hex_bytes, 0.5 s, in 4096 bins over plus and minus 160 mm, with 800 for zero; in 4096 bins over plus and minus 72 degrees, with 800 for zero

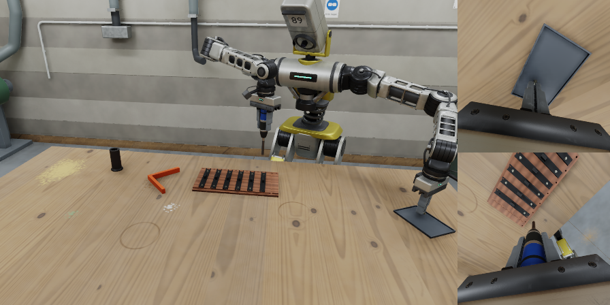R 136 424 1210, 0 100 0, -70 0 71, 32. L 617 596 910, -5 100 5, -84 -1 -54, 2. Base. Camera 623, 0 40 91, 100 -1 0

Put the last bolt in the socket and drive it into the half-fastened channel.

BBB69962B800800800CDD413AF178874E6DCB33FFF800800800
